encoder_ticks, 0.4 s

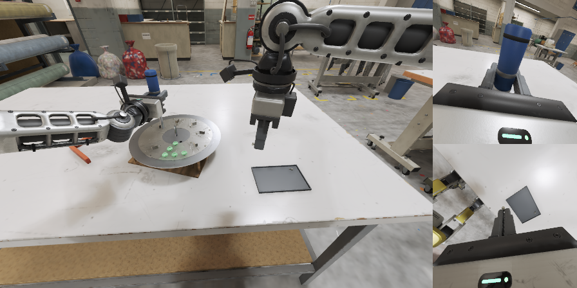R joints 112 36 -96 104 -71 93 -1, 413 -122 169, 0 0 -100, 93 -37 0, 2. L joints 95 38 -114 88 -23 -39 -55, 690 146 178, 97 -26 0, -26 -97 0, 34. Torso joints 270. Base. Head -4 38. Camera 125 -6 396, 79 -6 -62, -7 -100 0
3322,2455,958,3226,1241,3101,2036,2,3131,2476,750,3052,1783,1604,1418,34,270,0,0,2048,2001,2481

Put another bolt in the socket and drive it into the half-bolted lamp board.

3321,2454,958,3223,1241,3101,2035,0,3122,2474,751,3046,1772,1604,1424,0,270,0,0,2048,2001,2481
